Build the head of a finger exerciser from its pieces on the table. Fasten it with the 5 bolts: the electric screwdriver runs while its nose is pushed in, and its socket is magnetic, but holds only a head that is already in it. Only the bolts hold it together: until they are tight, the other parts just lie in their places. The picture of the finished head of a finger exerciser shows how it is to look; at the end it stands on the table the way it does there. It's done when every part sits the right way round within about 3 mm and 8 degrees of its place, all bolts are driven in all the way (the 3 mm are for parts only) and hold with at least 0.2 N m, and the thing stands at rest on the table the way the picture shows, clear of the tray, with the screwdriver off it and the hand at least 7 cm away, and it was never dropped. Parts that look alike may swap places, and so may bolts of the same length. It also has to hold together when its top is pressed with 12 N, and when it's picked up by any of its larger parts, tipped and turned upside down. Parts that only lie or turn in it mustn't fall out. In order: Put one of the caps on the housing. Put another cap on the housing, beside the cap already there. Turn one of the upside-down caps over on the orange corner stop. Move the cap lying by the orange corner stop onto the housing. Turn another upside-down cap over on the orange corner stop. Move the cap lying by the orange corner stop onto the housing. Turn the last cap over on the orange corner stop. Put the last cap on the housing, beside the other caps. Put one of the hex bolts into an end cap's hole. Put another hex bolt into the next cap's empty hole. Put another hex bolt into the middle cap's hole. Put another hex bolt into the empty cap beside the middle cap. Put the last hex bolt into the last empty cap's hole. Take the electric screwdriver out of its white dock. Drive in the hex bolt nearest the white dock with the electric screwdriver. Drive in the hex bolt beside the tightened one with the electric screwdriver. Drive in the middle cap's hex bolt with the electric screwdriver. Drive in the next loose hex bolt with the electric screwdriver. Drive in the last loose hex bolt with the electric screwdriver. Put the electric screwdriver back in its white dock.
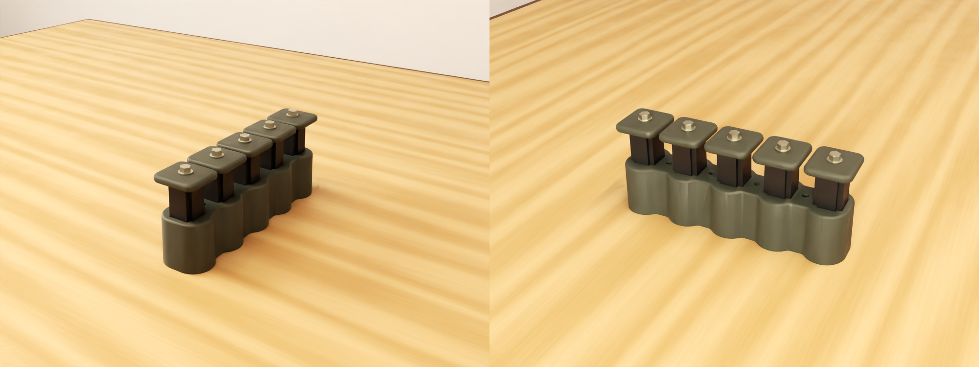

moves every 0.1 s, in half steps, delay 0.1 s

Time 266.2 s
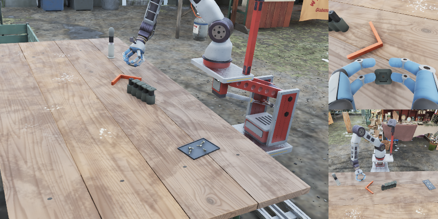C526 R463683768465573441419509558026t518478630i518519629m482524630r482475630e518549793

R488484464478484514500
R489484466476484513500
R489484471476484513500
R489484471478484514500
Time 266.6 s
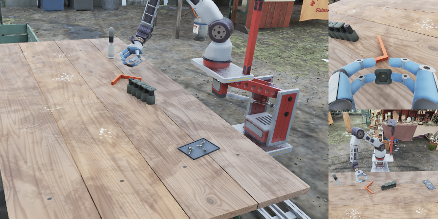C526 R461679761467560427412509547026t518478630i518519629m482524630r482475630e514553794

R492484470478486514500
R493484471478486514500
R494486475478486514500
R496486479478486514500
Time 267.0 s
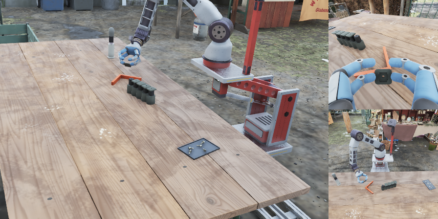C526 R459676754470545416407506536026t518478630i518519629m482524630r482475630e510559796

R498486479478488514500
R497488481479488512500
R497490483482490511500
R499494488485492509500
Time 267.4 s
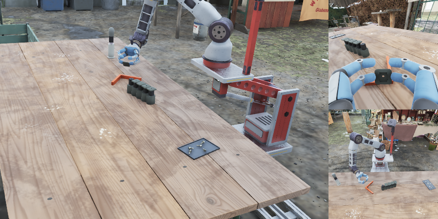C526 R458672750474530408404502527026t518478630i518519629m482524630r482475630e506565797

R501496492490494507500
R501500498494498504500
hold
R500500500
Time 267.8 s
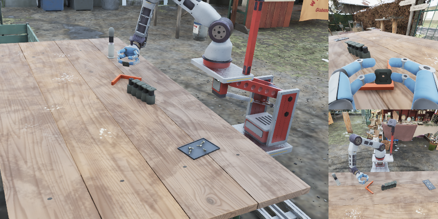C526 R459672749476523406403500525026t518478630i518519629m482524630r482475630e504568797

hold
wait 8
R500506500
R500514500
R500526500503498499500
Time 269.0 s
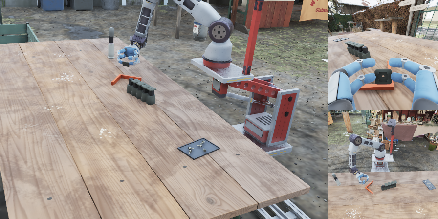C526 R459672749476522406403500525026t518478630i518519629m482524630r482475630e504569797

R500536500
R500544500503500499500
R500548500504502500500
R501544498
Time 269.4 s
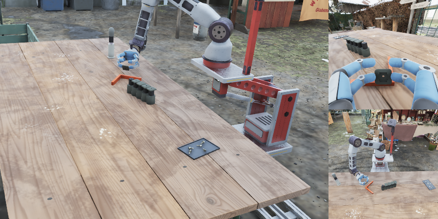C526 R459680749477524406403500524026t518478630i518519629m482524630r482475630e500576798

R501538498503500499500
R499526497
R499518497
R499510497
